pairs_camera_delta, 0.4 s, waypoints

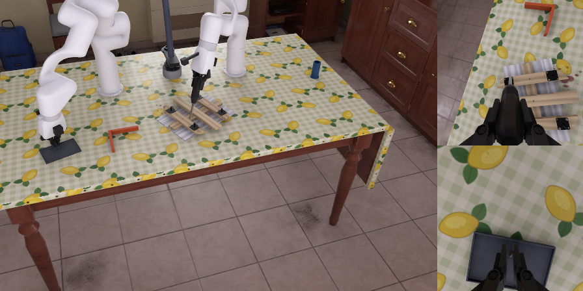R -678 -22 1777, -18 64 74, 70 -45 55, 10. L -86 -264 1806, -26 91 32, -57 -41 71, 31. Camera 1961, 3 -76 -65

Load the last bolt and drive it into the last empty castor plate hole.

R: position x=+6 y=-2 z=+3 rotation rx=+0.8 ry=+22.2 rz=+18.9 grip=+1 | L: position x=+0 y=-1 z=+0 rotation rx=-0.1 ry=+0.0 rz=+0.1 grip=-31
